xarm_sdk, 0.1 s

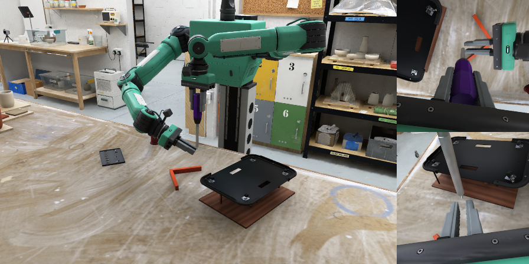R 617 144 132, -23 86 -46, 97 26 0, 11. L 611 164 302, 0 0 -100, -6 -100 0, 29. Base. Camera 1541 709 650, -80 -47 -38, -51 86 1
right.set_servo_cartesian([616.6, 144.5, 132.0, -179.5, -62.9, 104.5])
right.set_gripper_position(84)
left.set_servo_cartesian([611.2, 163.9, 301.9, 179.9, -0.3, -3.6])
left.set_gripper_position(221)
base.move(0.0, 0.0, 0.0)

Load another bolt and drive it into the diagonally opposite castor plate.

right.set_servo_cartesian([619.5, 130.5, 148.5, -179.6, -62.9, 104.6])
left.set_servo_cartesian([611.9, 163.7, 326.8, 180.0, -0.2, -3.7])
left.set_gripper_position(144)
base.move(0.0, -0.2, 0.0)
